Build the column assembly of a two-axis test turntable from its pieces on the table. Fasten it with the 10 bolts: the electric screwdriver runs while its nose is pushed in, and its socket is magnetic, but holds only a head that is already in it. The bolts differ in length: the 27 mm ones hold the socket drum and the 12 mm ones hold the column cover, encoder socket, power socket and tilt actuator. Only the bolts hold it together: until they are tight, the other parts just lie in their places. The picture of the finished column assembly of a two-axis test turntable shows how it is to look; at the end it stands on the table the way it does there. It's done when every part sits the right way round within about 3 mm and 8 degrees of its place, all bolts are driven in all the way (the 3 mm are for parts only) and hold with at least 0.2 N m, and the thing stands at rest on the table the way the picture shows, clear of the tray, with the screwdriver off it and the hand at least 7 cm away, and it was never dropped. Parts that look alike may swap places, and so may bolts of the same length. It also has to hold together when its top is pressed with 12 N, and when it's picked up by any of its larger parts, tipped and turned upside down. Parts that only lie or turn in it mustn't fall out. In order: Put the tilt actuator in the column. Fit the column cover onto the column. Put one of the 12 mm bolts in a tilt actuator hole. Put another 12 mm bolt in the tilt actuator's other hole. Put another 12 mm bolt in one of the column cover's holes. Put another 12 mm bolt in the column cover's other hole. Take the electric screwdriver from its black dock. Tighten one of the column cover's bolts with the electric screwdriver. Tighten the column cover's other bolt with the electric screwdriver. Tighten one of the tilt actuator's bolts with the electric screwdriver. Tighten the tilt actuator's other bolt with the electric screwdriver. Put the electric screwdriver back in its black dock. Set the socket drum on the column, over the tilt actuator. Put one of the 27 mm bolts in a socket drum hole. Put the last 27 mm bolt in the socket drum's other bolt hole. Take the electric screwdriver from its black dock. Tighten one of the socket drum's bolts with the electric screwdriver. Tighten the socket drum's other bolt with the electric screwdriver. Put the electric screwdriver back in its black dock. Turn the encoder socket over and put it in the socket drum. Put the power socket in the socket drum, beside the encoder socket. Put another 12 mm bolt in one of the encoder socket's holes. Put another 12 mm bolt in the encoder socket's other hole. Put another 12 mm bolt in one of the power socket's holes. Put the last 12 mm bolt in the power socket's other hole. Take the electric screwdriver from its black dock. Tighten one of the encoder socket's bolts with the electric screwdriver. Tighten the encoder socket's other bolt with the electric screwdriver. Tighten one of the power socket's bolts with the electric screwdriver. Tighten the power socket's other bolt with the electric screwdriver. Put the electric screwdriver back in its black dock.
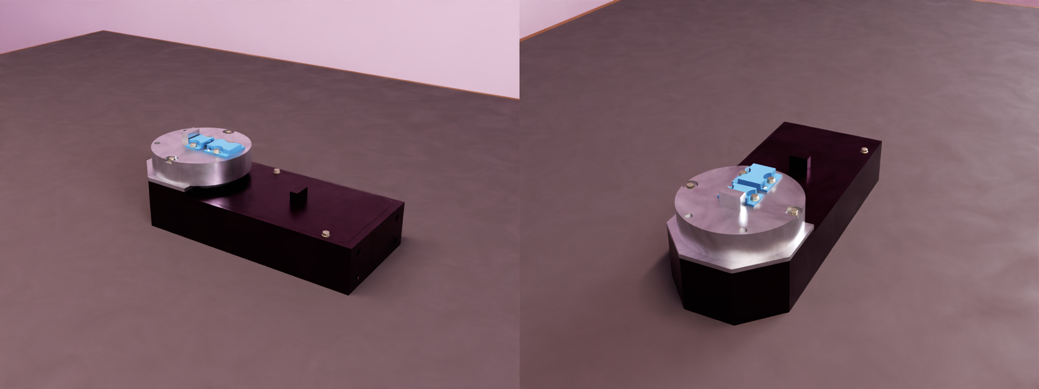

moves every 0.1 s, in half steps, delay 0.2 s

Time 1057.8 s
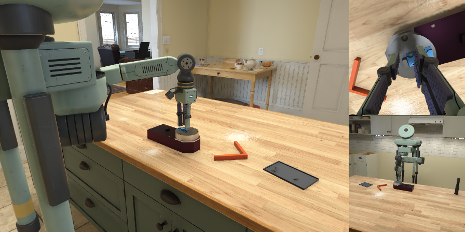C519 R513584481500600500447500585034e425536466

R574472449500442500500
R579470448500438500500
R585472443500436500500
R585478446502436499500
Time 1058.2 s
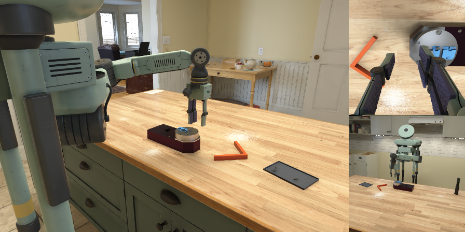C519 R528577470500600500418500557040e439530468

R589484445500434497500
R585490446499436498500
R585494443500436500500
R586498445500434500500
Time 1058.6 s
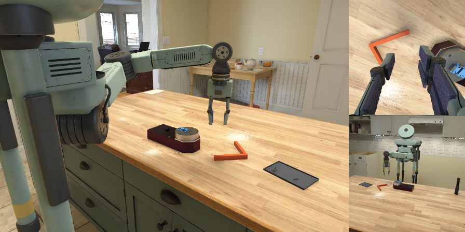C519 R544574460500600500402500520040e452525467

R585500446502436499500
R581502444500436497500
R582510443500434497500
R583520447502436499500
